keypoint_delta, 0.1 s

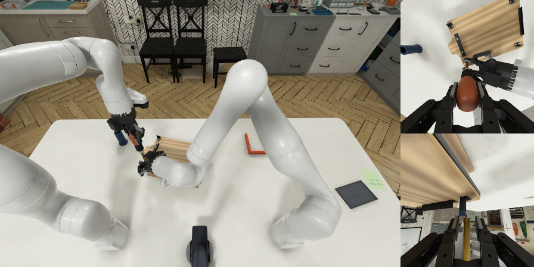R -236 684 408, -63 59 51, -64 0 -77, 30. L -243 524 414, 1 100 -2, 83 -2 -56, 34. Camera 1581, 0 77 63, 100 0 0

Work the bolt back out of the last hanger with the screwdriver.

R500500500500500500500500500 L500499500472501519528500481
